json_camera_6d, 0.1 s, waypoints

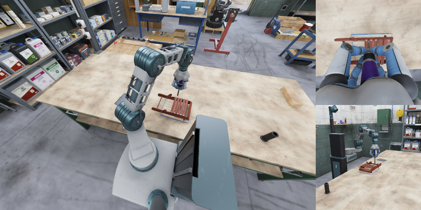R 166 -141 810, 3 58 81, 42 73 -54, 20, tips 0 -19 155, 19 0 155, 0 20 155, -19 0 154. Base. Head -75 54. Camera 773, 0 -59 -81
{"arm": {"position": [0.166, -0.141, 0.810], "rotation": [0.906, -0.358, 0.226, 0.422, 0.730, -0.537], "gripper": 0.020, "thumb": [0.000, -0.019, 0.155], "index": [0.019, 0.000, 0.155], "middle": [0.000, 0.020, 0.155], "ring": [-0.019, 0.000, 0.154]}, "base": [0.000, 0.000, 0.000], "head": [-1.310, 0.942]}

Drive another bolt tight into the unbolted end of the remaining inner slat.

{"arm": {"position": [0.096, -0.147, 0.802], "rotation": [0.860, -0.426, 0.280, 0.509, 0.689, -0.516], "gripper": 0.005, "thumb": [0.001, 0.005, 0.140], "index": [-0.020, -0.008, 0.126], "middle": [0.005, -0.013, 0.132], "ring": [0.013, -0.009, 0.131]}, "base": [0.000, 0.000, 0.000], "head": [-1.302, 0.940]}
